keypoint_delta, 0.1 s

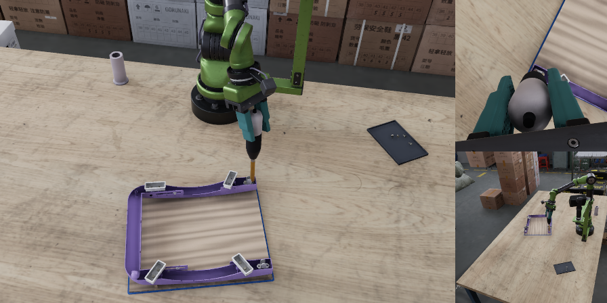R 64 749 804, 21 95 -24, -74 -1 -67, 37. Camera 961, 0 71 70, 100 0 0

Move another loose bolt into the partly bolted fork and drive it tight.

R500499500473500475527500525
